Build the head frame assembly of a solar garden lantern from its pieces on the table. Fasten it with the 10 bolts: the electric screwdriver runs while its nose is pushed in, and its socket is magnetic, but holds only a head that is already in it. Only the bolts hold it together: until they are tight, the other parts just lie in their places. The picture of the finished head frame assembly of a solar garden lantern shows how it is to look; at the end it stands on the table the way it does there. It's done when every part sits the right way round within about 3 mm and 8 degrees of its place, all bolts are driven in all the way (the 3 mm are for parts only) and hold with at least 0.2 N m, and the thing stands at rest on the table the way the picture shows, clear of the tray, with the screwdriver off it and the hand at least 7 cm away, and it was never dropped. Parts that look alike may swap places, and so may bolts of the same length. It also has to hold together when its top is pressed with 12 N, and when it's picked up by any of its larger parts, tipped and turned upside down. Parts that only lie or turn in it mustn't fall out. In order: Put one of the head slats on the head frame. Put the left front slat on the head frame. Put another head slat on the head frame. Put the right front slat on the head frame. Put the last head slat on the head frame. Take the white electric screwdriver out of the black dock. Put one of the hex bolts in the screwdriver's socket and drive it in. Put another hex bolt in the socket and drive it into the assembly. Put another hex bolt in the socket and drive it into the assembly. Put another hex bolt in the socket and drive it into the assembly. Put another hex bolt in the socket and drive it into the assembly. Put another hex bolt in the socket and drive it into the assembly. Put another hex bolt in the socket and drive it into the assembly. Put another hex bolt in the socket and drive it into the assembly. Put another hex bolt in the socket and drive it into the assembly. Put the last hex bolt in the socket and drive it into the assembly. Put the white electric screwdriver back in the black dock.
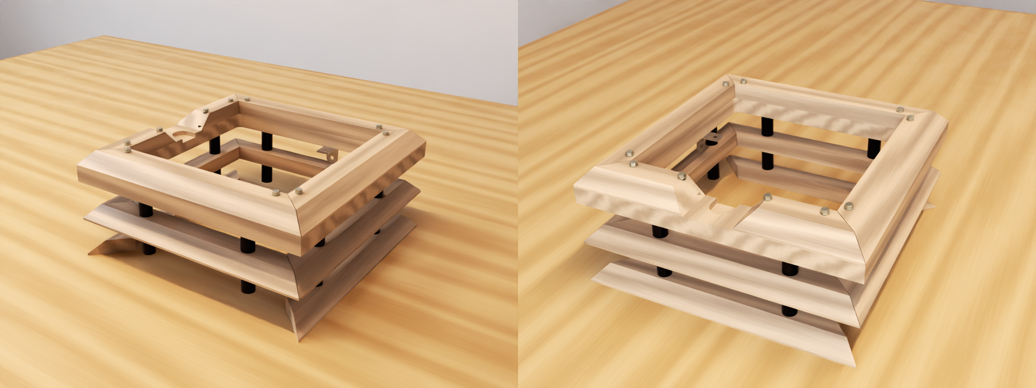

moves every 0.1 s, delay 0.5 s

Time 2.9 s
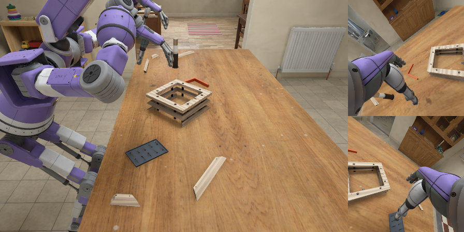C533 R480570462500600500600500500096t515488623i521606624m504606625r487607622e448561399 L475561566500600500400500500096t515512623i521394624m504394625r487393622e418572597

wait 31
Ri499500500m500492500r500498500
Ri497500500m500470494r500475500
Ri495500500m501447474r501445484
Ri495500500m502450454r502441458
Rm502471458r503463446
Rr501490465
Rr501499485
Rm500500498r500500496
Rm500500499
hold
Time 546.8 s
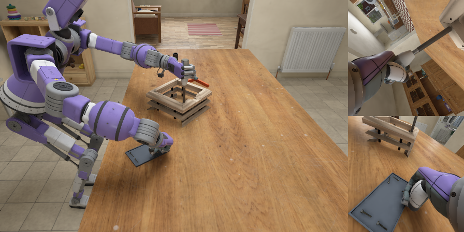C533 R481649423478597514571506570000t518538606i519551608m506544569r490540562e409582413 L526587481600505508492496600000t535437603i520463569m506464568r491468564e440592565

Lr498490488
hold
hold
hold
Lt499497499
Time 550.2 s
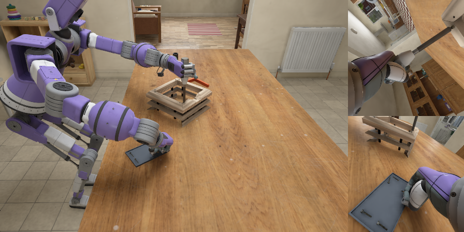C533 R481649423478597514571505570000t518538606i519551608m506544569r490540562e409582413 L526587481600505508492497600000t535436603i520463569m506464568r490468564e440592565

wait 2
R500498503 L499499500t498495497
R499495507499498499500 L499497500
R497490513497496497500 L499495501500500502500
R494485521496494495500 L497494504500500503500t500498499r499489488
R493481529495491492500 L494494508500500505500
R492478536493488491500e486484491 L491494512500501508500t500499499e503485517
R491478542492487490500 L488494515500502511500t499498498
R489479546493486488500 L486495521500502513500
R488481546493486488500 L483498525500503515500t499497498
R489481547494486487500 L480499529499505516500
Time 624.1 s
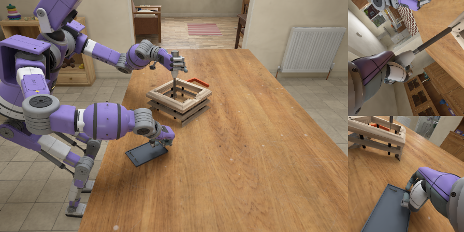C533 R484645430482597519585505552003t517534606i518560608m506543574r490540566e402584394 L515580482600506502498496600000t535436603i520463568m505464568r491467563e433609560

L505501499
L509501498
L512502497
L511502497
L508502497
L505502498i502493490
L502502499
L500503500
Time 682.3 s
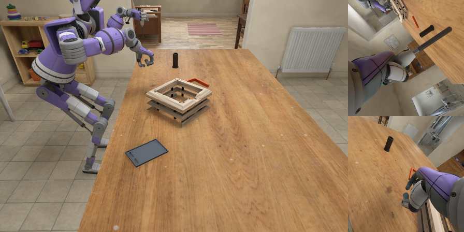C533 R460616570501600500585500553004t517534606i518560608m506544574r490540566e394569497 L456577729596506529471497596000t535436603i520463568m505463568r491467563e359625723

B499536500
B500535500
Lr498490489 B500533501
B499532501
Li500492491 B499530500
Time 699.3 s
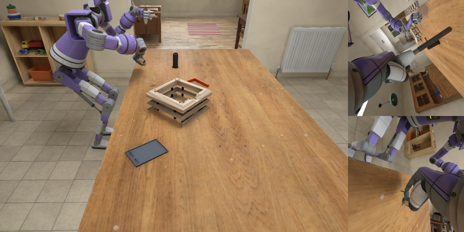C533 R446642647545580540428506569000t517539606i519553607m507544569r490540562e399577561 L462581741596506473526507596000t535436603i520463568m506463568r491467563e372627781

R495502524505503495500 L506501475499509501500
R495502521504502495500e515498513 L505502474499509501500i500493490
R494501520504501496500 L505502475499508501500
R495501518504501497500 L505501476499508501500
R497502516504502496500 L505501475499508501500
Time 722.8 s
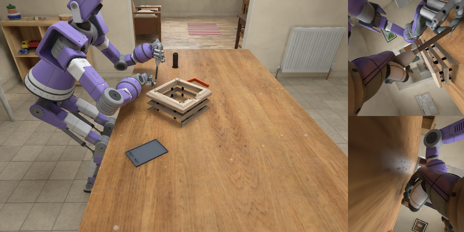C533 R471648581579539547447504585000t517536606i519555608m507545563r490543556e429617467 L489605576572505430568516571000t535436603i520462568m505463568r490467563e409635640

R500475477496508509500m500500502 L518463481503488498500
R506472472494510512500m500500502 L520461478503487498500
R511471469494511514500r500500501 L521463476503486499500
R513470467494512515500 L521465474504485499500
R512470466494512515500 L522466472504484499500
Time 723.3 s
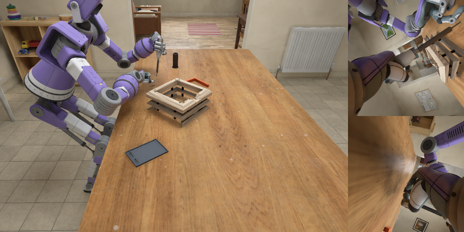C533 R468641576579543544450505586003t517534606i518560608m506543572r490540565e428612462 L493592574577506436563514577000t535436603i520462568m505463568r491467563e417631641

R510470466495512515500 L523469471504483499500r499491488
R507471465496512515500 L526471469504482499500i502493490
R503472464497512516500 L529476466504481499500e531480453
R499473464498512516500 L530483464505481500500m499491491e527477456
R499472464498512516500 L531490463505483500500e523469468
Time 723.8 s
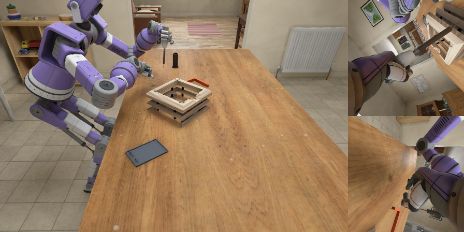C533 R472626559573564523467503594003t517534606i518560608m506543574r490540566e430595453 L505573562590506458542507591000t535436603i520462568m506463568r491467563e434619635

R501471464498513516500 L532496465504485500500r498490489e519466477
R505472463499513517500 L532505466502489500500e515469482
R507472463500513517500 L531513467501494500500i501493491e510479480
R508471465501512516500 L530520468
R507471465502512516500 L529525469r499490489
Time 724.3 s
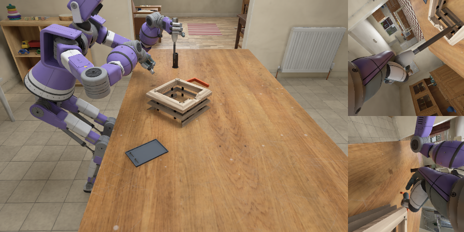C533 R473612539555583506487502599003t517534606i518560608m506543574r490540566e424581445 L520560545599506489511499599000t535436603i520463568m505463568r491467563e449606615

R507472464502513516500 L527528472
R507474464503512515500 L523527476e500496479
R506476468503511514500 L517525482501500501500e501493487
R505481474502509511500 L512519489m500491491e501493493
R504486481501506508500 L506514494e501495498
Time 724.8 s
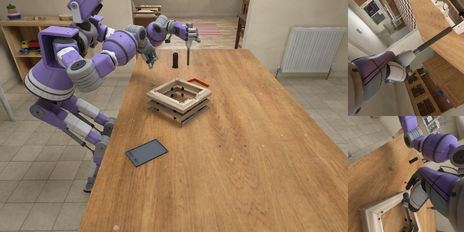C533 R474597520528596497510500600003t517534606i518560608m506543574r490540566e419573441 L536566528600505503497497600000t535436603i520463568m505463568r490467562e453597602

R502492487501504505500 L502509498
R501497495
L500501500
R500500500
Li500492491m501491491
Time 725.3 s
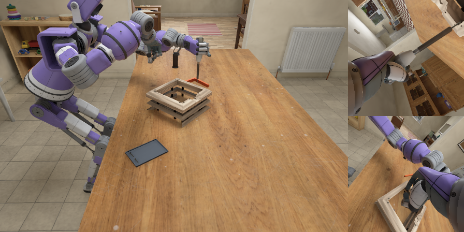C533 R476585503503600500529499596003t517534606i518560608m506543574r490540566e418570440 L546578518600506504497496600000t535436603i520463568m505463568r490467562e453594595

hold
Lr500490490
hold
Li501493491
hold
Lm500491490r499490489
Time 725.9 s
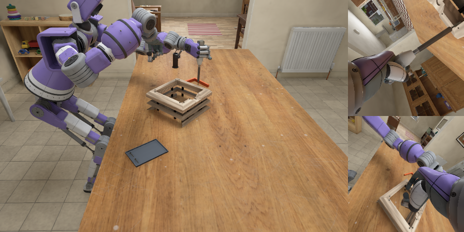C533 R476584501500600500531500595003t517534606i518560608m506543574r490540566e418569440 L546579518600506503497496600000t535436603i520462568m506463568r490467563e453594596

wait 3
Lm499491491
Li501493490
hold
hold
Lr498490489
hold
Li502493491
hold
hold
Lr499490489
L501500499m500491491e501497501
L503501498e501494500
L507502497e502491497
L510503495e502486494
L512505495e502486493
L510502495i501493491e501487492
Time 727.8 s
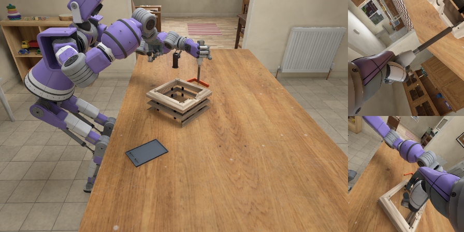C533 R476584501500600500531500595003t517534606i518560608m506543574r490540566e418570440 L546580518600506503497496600000t535436603i520462568m505463567r490467563e453594596

L507503495499500501500m501491491e501491494
Re499497499 L504501497r500490489
L502503499e500495499
L500502499
L500503499e500495501
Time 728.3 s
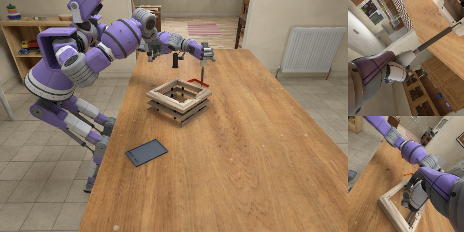C533 R476584501500600500531500595003t517534606i518560608m506543574r490540566e418569440 L551582515600506504497496600000t535436603i520462568m505463568r490467563e454589592

L500505500r499490489
Lm499491491e501496503
L500503501i500493490
hold
hold
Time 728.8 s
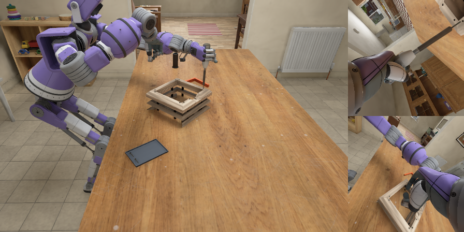C533 R476584501500600500531500595003t517534606i518560608m506543574r490540566e417568440 L552583514600506503497497600000t535436603i520462568m506463568r491467563e454586591

Lr499490489
hold
hold
Li501493490
hold
hold
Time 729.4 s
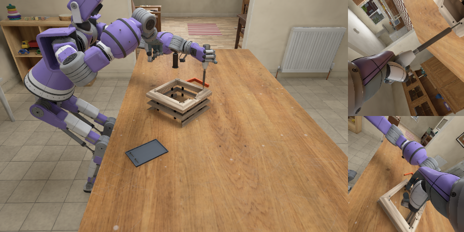C533 R476584501500600500531500595003t517534606i518560608m506543574r490540566e417568440 L552583514600506503497497600000t535436603i520462568m506463568r491467563e455585592

hold
Lm501491491
Li502493491
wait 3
L501501501e500497502
L501499501
L500498501e501494503
L500499501m499491490
Lr498490489e501496502
L500501500i501493490
Le500496502
L499502500
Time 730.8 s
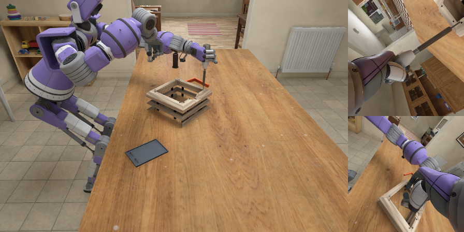C533 R476584501500600500531500595003t517534606i518560608m506543574r490540566e417568440 L552583515600506504497497600000t535436603i520462568m506463568r491467563e455584592

Lm500491491e500496502
Lr499490489
hold
hold
hold
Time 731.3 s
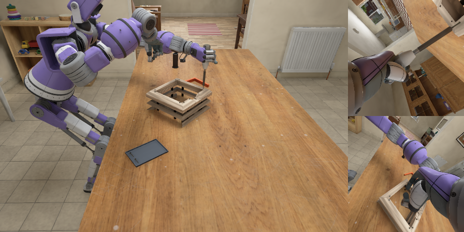C533 R476584501500600500531500595003t517534606i518560608m506543574r490540566e417568440 L552584515600506504497497600000t535436603i520462568m505463567r490467563e455582593

hold
Li500493491
hold
Lr500490489
hold
hold
Li501493491
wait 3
L500502500
L499504500r499490489e500499501
Re502503501 L499505500
L499504500m501491491e501499501
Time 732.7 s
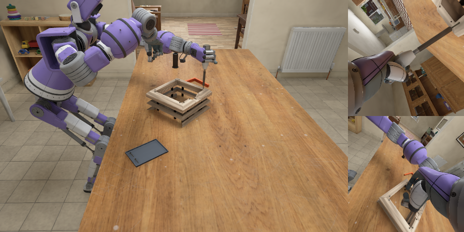C533 R476584501500600500531500595003t517534606i518560608m506543574r490540566e417568440 L552584515600506504497497600000t535436603i520462568m505463567r491467563e455582593

L500505500i502493491
L500502499e500496500
L500504500
L501502500m500491491e500496499
L501503500
L501505499
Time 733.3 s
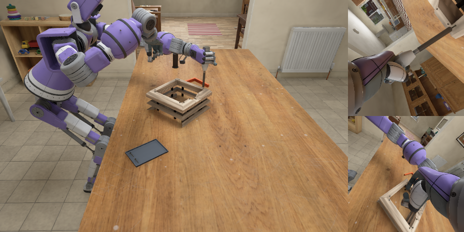C533 R476584501500600500531500595003t517534606i518560608m506543574r490540566e417568440 L552586515600506504497497600000t535436603i520462568m506463567r491467563e455582594

L501506499
L502506499m499491491r498490489
Li501493491
L501505500
hold
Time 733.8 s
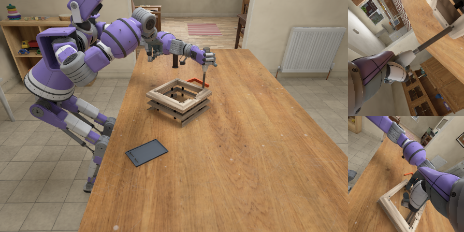C533 R476584501500600500531500595003t517534606i518560608m506543574r490540566e417568440 L553587515600506503497497600000t535436603i520462568m506463567r491467563e455581593

hold
hold
Lr500490489
hold
Li501493490m501491491
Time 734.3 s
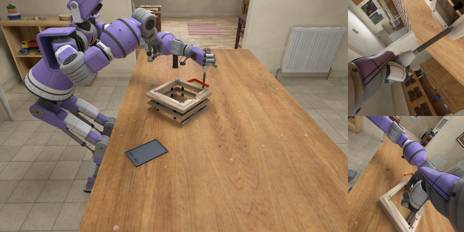C533 R476584501500600500531500595003t517534606i518560608m506543574r490540566e417568440 L553588515600507503497497600000t535436603i520462568m505463567r490467563e455581593

hold
hold
hold
hold
hold
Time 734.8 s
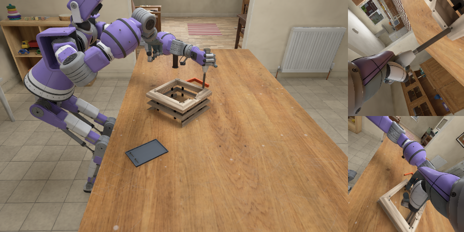C533 R476584501500600500531500595003t517534606i518560608m506543574r490540566e417568440 L553588515600507503497497600000t535436603i520462568m505463567r491467563e455581593

hold
hold
hold
hold
Lm500491491
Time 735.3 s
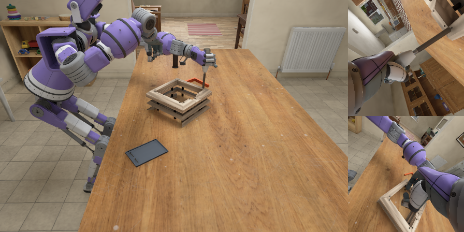C533 R476584501500600500531500595003t517534606i518560608m506543574r490540566e417568440 L553588515600507503497497600000t535436603i520463568m506463567r491467563e455581593

hold
hold
L500504499
Li500492491
hold
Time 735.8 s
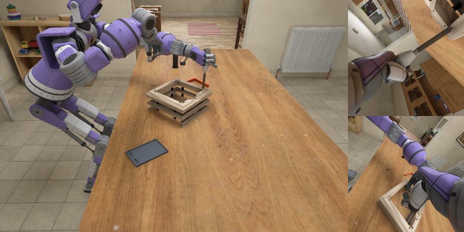C533 R476584501500600500531500595003t517534606i518560608m506543574r490540566e417568440 L553588515600507503497497600000t535436603i520463568m506463567r491467563e455581593

hold
hold
L501504500i501493491
hold
Lm499491491
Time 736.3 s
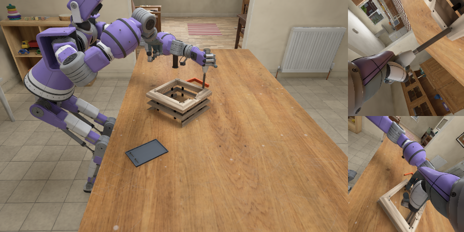C533 R476584501500600500531500595003t517534606i518560608m506543574r490540566e417568440 L553588515600507503497496600000t535436603i519462568m506463567r491467563e455581593

hold
Li502493491
hold
L500504500
Lm500491491
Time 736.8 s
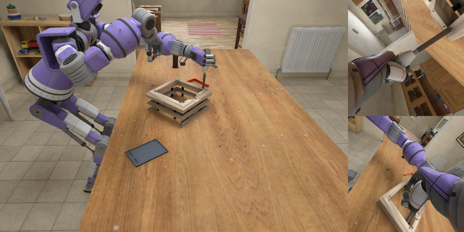C533 R476584501500600500531500595003t517534606i518560608m506543574r490540566e417568440 L553588515600507503497497600000t535436603i520462568m506463567r491467563e455581593

hold
hold
Lm501491491
hold
hold
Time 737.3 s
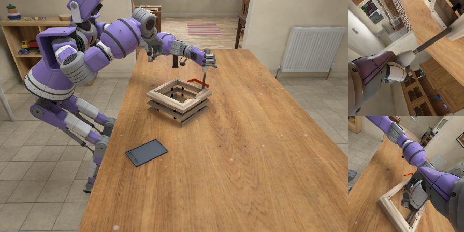C533 R476584501500600500531500595003t517534606i518560608m506543574r490540566e417568440 L553589515600507503497497600000t535436603i520462568m505463567r491467563e455582593

L501504499
Lr499491488
Li501493491
hold
hold
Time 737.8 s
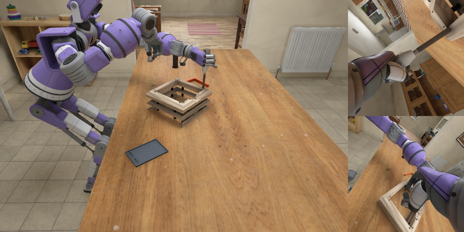C533 R476584501500600500531500595003t517534606i518560608m506543574r490540566e417568440 L553589515600507503497497600000t535436603i520462568m506463567r491467563e455582593

hold
Lr499490489
hold
hold
Lm500490491
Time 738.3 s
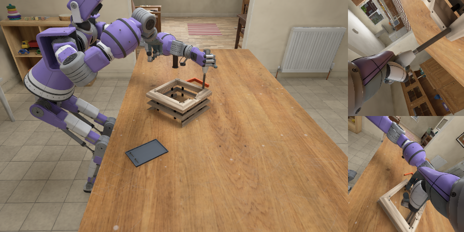C533 R476584501500600500531500595003t517534606i518560608m506543574r490540566e417568440 L553589515600507503497496600000t535436603i520462568m506463567r491467562e455582592

hold
L500504500
hold
hold
hold
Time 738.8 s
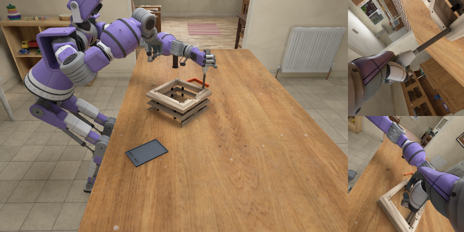C533 R476584501500600500531500595003t517534606i518560608m506543574r490540566e417568440 L553589515600507503497496600000t535436603i520462568m506463567r491467562e455582592

hold
hold
Lm499491491
hold
hold
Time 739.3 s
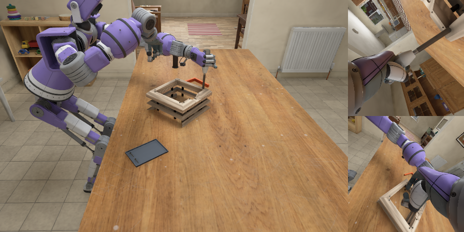C533 R476584501500600500531500595003t517534606i518560608m506543574r490540566e417568440 L553589515600507503497496600000t535436603i520462568m506463567r491467562e455582593

L501504499
Li500493491
hold
Lm501490492r499490490
hold
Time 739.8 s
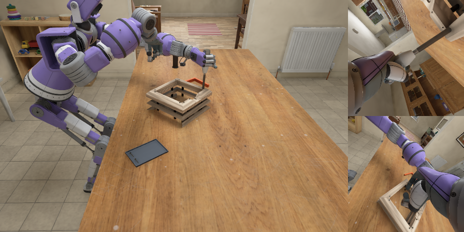C533 R476584501500600500531500595003t517534606i518560608m506543574r490540566e417568440 L553589515600507503497497600000t535436603i520462568m505463567r490467562e455582593

Lt499498499
Li501493491
Lt499498498
Li502493491r500490490
Lt499499499
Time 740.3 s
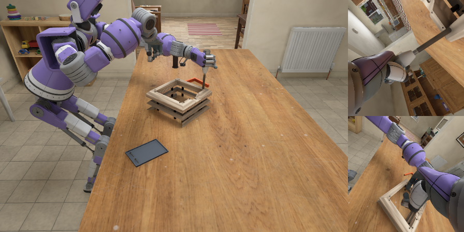C533 R476584501500600500531500595003t517534606i518560608m506543574r490540566e417568440 L553589515600507503497496600000t535436603i519462568m506463568r490467563e455582592

hold
L500503500
L500502501500499499500
L500501501
L499499501500497499500e500501501
L499498501500496499500r499490489
L499496501
L498495501500498499500
